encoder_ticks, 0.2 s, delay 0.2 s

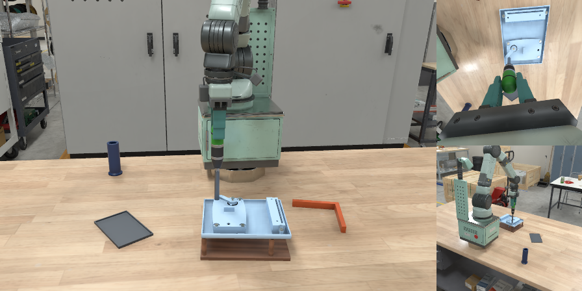R joints -9 16 -25 128 10 38 67, 344 -110 265, 0 -1 -100, 100 1 0, 31. Camera 1257 -218 573, -93 11 -35, 11 99 1
1941,2230,1765,3507,2156,2479,2815,31

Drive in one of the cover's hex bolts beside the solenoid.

1932,2206,1756,3497,2140,2509,2831,0
